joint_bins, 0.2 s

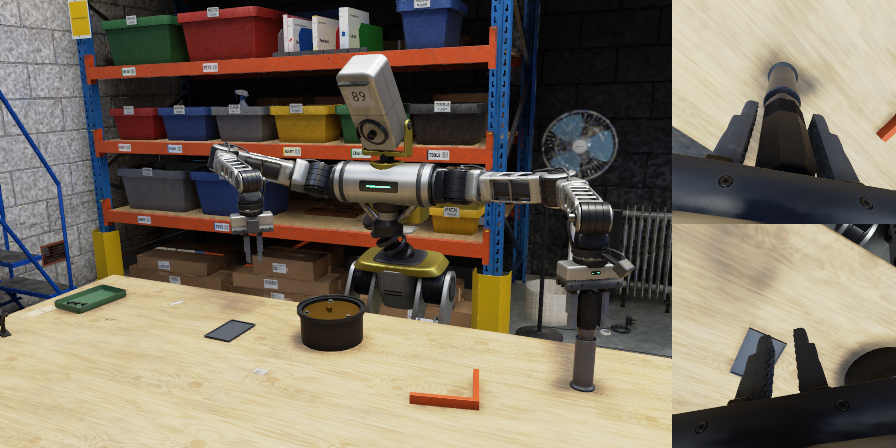R joints 123 63 -120 121 -77 83 -165, 369 -262 163, -1 1 -100, -61 79 1, 19. L joints 106 67 -111 56 -82 88 18, 459 573 142, 1 1 -100, 51 -86 0, 48. Torso joints 335. Base. Camera 1633 596 602, -88 -42 -23, -43 90 -3

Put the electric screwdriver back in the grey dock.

128 128 128 128 128 128 128 45 137 125 131 123 125 140 126 111 128 128 128 128
